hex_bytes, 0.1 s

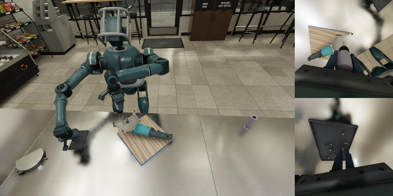R -558 832 546, -17 91 38, -92 -1 -39, 10. L -204 595 595, 0 100 0, -56 0 83, 38. Base. Camera 1618, -4 67 74, 100 6 0

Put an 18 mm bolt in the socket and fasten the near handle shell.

80D804822800800800E927FF80080C800800800FFC800800800
